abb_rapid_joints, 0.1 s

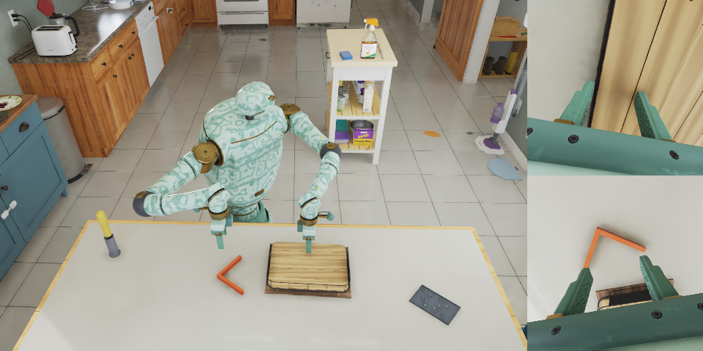R joints 71 80 -42 125 144 -134 48, 402 -381 182, 0 0 -100, -71 71 0, 62. L joints 98 -4 -97 65 113 -93 -39, 553 -77 46, 6 -4 -100, 68 -73 8, 53. Torso joints 213. Base. Camera 1362 -961 1305, -62 51 -60, 66 75 -4
T_ROB_R: MoveAbsJ [71.3,80.5,-42.3,124.6,144.4,-134.2,47.7], vmax, fine, tool0;
T_ROB_R: g_MoveTo 62.1;
T_ROB_L: MoveAbsJ [98.3,-4.2,-96.9,65.1,113.0,-93.4,-38.5], vmax, fine, tool0;
T_ROB_L: g_MoveTo 53.2;
Set_torso [213.2];
Set_base [0.0,0.0,0.0];

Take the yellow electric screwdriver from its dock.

T_ROB_L: MoveAbsJ [98.3,-4.3,-96.8,64.9,113.0,-93.4,-38.7], vmax, fine, tool0;
T_ROB_L: g_MoveTo 59.2;
